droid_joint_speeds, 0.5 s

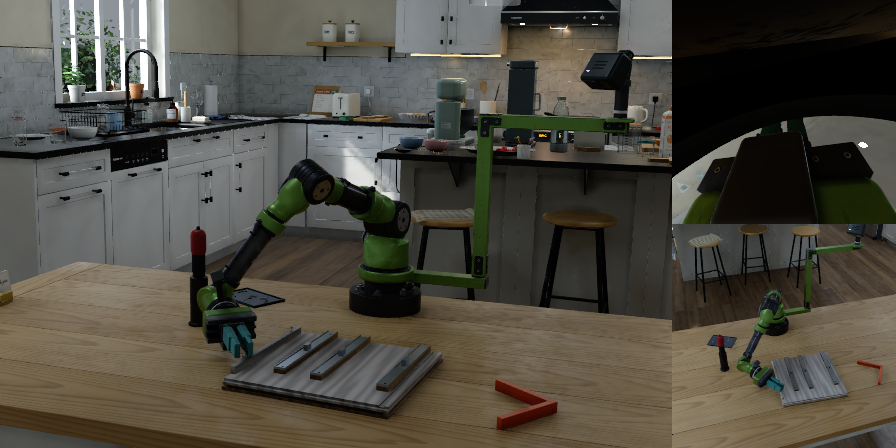R joints 15 64 -27 91 80 111 -1, 541 -124 815, 76 63 -16, -63 77 1, 13. Camera 1947 514 1327, -93 -31 -18, -31 95 2

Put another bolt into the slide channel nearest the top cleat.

[0.01, -0.03, 0.02, 0.02, -0.02, -0.02, 0.01, 0.86]
